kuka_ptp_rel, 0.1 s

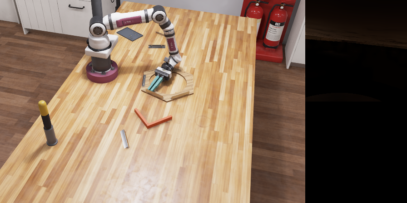R joints -20 74 91 -81 104 -45, 294 -83 23, -32 -92 -24, 95 -32 -2, 6. Camera 603 -1361 1107, -17 73 -66, 97 25 2

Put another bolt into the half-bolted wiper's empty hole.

PTP_REL {A1 0.10, A2 0.05, A3 0.26, A4 0.03, A5 -0.30, A6 0.36}
GRIP(0.0)
